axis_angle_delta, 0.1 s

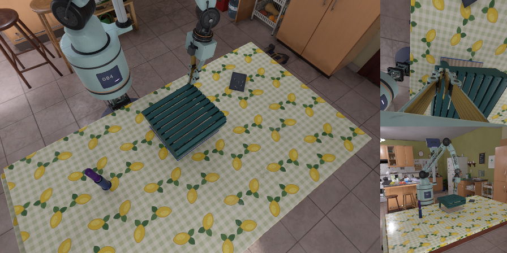R 454 341 207, 1 -21 -98, 100 6 0, 6. Base. Camera 1074 -116 1050, -40 29 -87, 58 82 0

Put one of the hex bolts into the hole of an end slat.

position: 0.0 0.3 -0.3; rotation: -1.00 -0.06 0.00 5.3; gripper: 0.6
base: 0.0 0.0 0.0
